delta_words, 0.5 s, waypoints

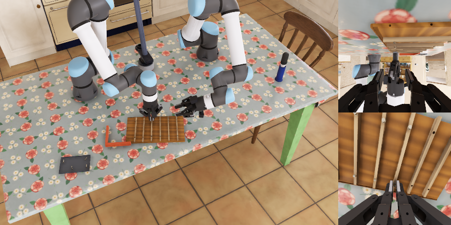R -114 1344 1216, 0 100 -1, -97 0 -25, 6. L 34 1298 1221, -93 37 0, 0 -1 -100, 48. Camera 2151, -1 73 68, 100 1 0

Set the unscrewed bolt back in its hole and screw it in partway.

R left 2 down 2 tipaway 0 close 6 L right 0 tipaway 0
